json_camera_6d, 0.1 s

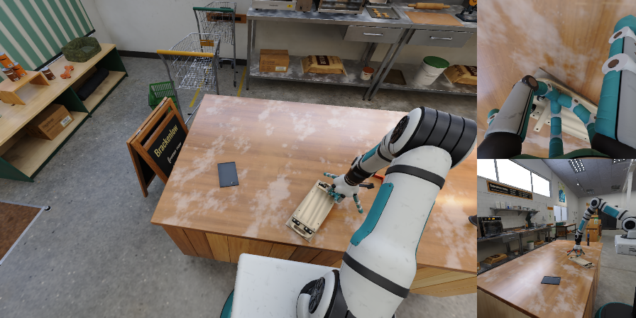R 455 174 976, -4 58 81, -86 39 -32, 0, tips 0 -7 132, 111 -36 131, 5 6 133, -6 6 133, -110 -36 132. Base. Camera 900, 0 -62 -78
{"arm": {"position": [0.455, 0.174, 0.976], "rotation": [0.507, 0.714, -0.483, -0.861, 0.392, -0.324], "gripper": 0.000, "thumb": [0.000, -0.007, 0.132], "index": [0.111, -0.036, 0.131], "middle": [0.005, 0.006, 0.133], "ring": [-0.006, 0.006, 0.133], "little": [-0.110, -0.036, 0.132]}, "base": [0.000, 0.000, 0.000]}

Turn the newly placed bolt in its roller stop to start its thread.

{"arm": {"position": [0.456, 0.174, 0.977], "rotation": [0.507, 0.714, -0.482, -0.861, 0.392, -0.325], "gripper": 0.000, "thumb": [0.000, -0.007, 0.132], "index": [0.111, -0.036, 0.131], "middle": [0.004, 0.006, 0.132], "ring": [-0.005, 0.006, 0.132], "little": [-0.110, -0.036, 0.132]}, "base": [0.000, 0.000, 0.000]}
